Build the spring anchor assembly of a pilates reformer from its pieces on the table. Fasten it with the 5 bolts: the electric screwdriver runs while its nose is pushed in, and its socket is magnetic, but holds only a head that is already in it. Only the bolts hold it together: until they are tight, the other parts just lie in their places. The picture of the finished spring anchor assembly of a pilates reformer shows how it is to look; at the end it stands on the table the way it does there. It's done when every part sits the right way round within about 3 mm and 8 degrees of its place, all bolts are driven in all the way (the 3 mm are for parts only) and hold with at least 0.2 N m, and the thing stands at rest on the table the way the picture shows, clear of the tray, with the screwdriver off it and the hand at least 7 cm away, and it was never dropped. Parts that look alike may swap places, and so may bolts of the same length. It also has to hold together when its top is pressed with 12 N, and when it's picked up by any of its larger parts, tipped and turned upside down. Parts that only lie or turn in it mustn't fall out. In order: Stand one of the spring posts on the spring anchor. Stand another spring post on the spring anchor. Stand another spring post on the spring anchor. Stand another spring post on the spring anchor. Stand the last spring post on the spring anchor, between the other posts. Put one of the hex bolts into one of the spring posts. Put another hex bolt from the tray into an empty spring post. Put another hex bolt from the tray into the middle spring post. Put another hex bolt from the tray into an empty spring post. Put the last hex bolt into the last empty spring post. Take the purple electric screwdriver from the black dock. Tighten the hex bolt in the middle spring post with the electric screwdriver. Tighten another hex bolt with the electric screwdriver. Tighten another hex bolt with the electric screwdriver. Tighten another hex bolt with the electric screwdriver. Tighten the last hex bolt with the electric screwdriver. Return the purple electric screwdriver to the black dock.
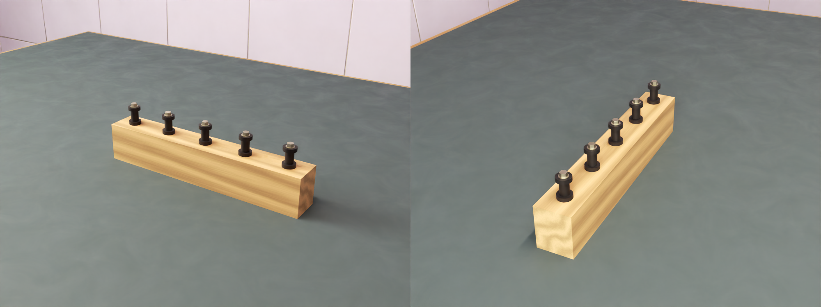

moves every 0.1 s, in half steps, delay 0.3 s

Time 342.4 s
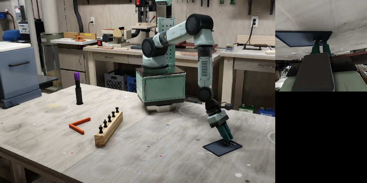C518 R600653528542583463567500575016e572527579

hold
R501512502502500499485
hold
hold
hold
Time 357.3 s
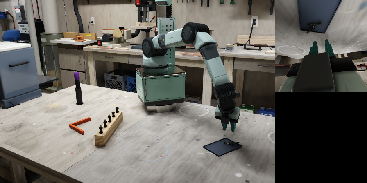C518 R601642535524589539414501551027e566537571

R502500503500462500500
R499500503500462500500
R498500501500464500500
R500500500501464502500
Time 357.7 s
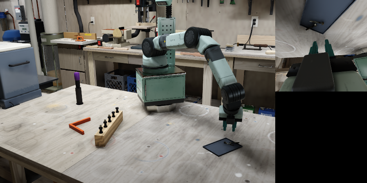C518 R601642536512589544403501525027e569542572

R502500499501462502500
R500500500500462500500
R498500501500464500500
R499500498503464501500
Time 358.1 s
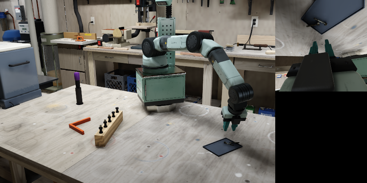C518 R601642536498589546400500496027e572547572

R501500497503462501500
R500500500501462502500
R500500500502464503500
R501500497502462503500
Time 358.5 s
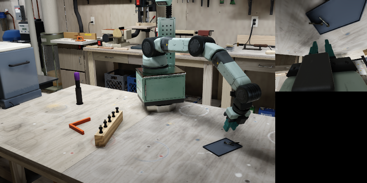C518 R601642536485588545405501468027e575552573

R501500497503462501500
R501500497504464502500
R501500497502464503500
R501500497502462503500
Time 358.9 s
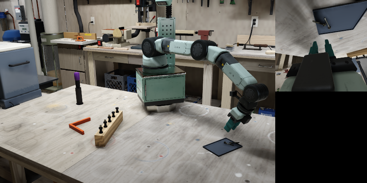C518 R601642535473587541416500445027e578557575

R501498497502462503500
R501500497502464503500
R501500495503464505500
R500502493503464505500
